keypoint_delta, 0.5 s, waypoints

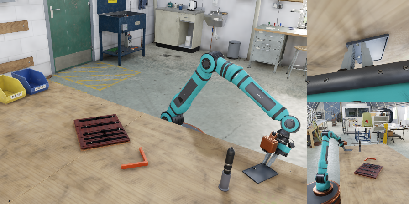R 611 835 1107, -42 87 -25, 50 -1 -87, 15. Base. Camera 858, 2 43 90, 100 -5 0

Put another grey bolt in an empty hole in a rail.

R527515515461465472456465480
